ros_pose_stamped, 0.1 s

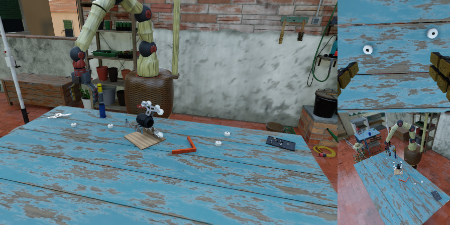R 470 -255 178, -1 0 -100, -1 100 0, 132. Base. Camera 1550 519 664, -89 -21 -41, -24 97 2
pose: {position: {x: 0.4704, y: -0.2545, z: 0.1779}, orientation: {x: 0.005, y: -1.000, z: 0.001, w: 0.005}}
gripper: {position: 0.1320}
base: {forward: 0.0000, left: 0.0000, turn_left: 0.000}

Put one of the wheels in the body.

pose: {position: {x: 0.4705, y: -0.2549, z: 0.1771}, orientation: {x: 0.000, y: -1.000, z: 0.000, w: 0.005}}
gripper: {position: 0.0920}
